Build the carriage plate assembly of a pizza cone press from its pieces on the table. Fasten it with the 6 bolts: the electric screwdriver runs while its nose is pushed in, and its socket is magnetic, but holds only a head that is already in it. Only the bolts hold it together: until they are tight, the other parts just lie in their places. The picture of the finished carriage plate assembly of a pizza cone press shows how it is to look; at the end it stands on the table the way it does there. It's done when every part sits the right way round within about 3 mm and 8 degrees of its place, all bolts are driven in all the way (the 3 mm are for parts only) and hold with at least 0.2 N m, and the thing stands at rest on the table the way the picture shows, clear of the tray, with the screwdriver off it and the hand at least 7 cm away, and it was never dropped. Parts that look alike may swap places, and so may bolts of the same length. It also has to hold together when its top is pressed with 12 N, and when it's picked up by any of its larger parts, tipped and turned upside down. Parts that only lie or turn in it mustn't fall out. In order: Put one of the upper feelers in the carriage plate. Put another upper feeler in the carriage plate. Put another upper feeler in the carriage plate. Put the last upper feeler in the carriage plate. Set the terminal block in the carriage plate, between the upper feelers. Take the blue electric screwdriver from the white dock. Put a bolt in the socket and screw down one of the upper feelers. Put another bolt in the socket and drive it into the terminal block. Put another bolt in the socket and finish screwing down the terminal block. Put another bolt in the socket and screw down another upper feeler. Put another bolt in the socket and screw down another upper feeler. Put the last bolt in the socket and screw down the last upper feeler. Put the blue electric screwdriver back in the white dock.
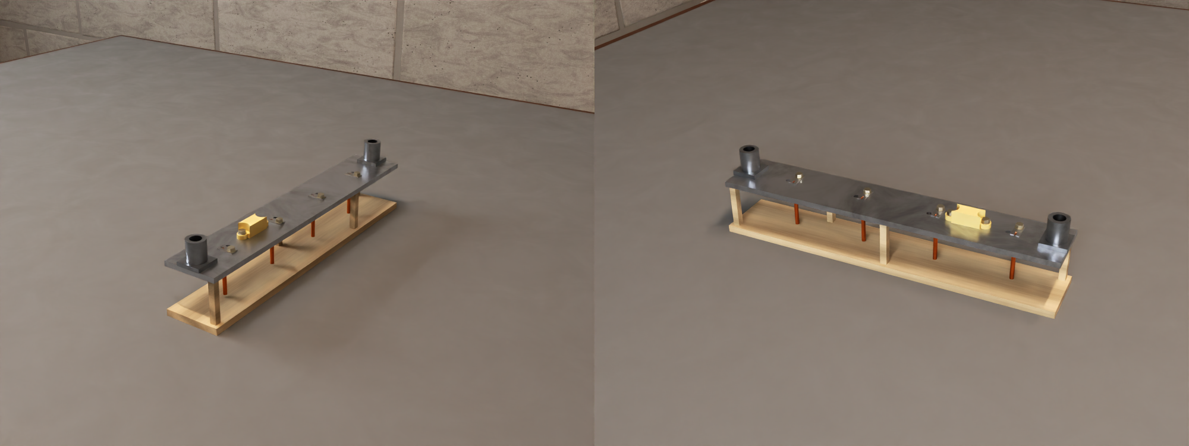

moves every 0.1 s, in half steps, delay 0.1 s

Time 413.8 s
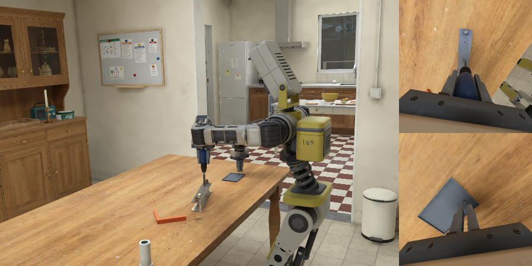C511 R558672814500600501586500552009e616586783 L502632722499600501594501465036e500580650

hold
hold
hold
hold
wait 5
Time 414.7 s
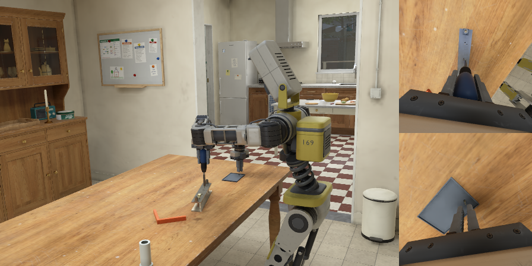C511 R558672814500600500586500552009e616586783 L502632722499600501594501465036e500580650

hold
hold
hold
hold
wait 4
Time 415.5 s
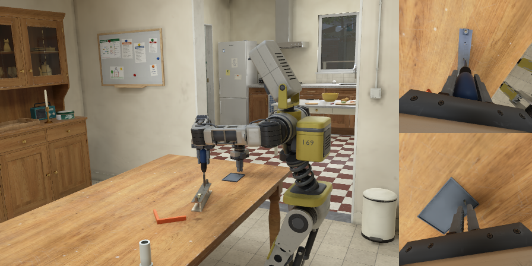C511 R558672814500600500586500552009e616586783 L502632722499600501594501465036e500580650

hold
hold
hold
hold
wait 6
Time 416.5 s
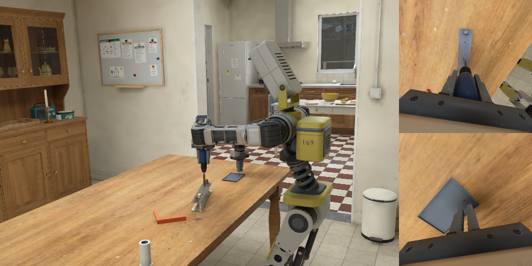C511 R558672814500600501586500552009e616586783 L502632722499600501594501465036e500580650

hold
hold
hold
hold
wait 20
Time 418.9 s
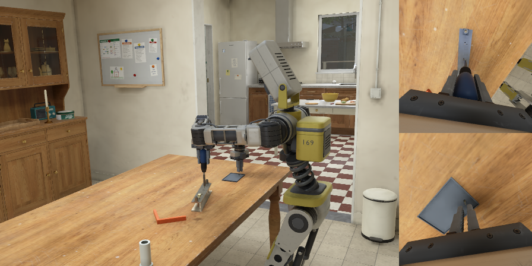C511 R558672814500600500586500552009e616586783 L502632722499600501594501465036e500580650

hold
hold
hold
hold
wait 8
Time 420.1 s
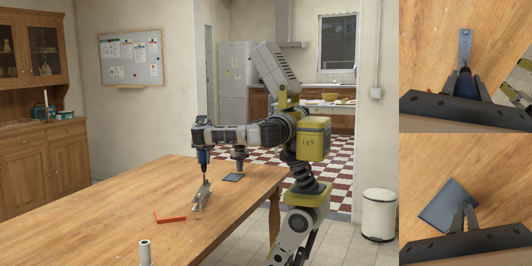C511 R558672814500600501586500552009e616586783 L502632722499600501594501465036e500580650

hold
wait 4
R500502500 L501500498
R500506500 L501506498
R501512498500502500500 L500512500
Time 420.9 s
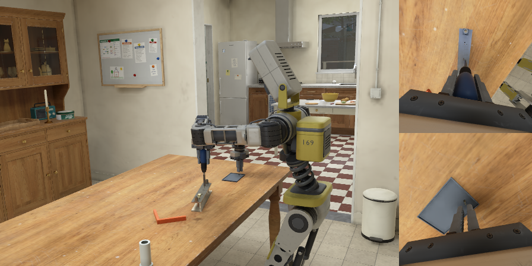C511 R558672814500600501586500552009e616587783 L502633722499600501594501465036e500580650

R501520498 L499510502
R500522500e491504499 L499506502
R500520500 L500504500
R498514499
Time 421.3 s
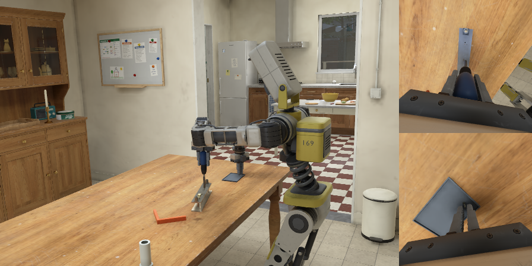C511 R558677814500600501586499551009e614588783 L502635722499600501594501465036e500581650

R501510498 L501500498
L502500497
R502502501 L502498501
R500500500502500501491 L499498502
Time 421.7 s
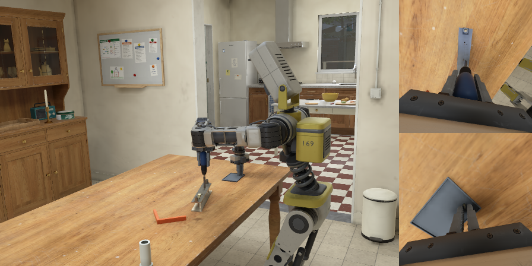C511 R558678814500600500586500551009e613589783 L502635722499600501593501465036e500582650

R500500500 L497498501
L499500497
L503500499
hold
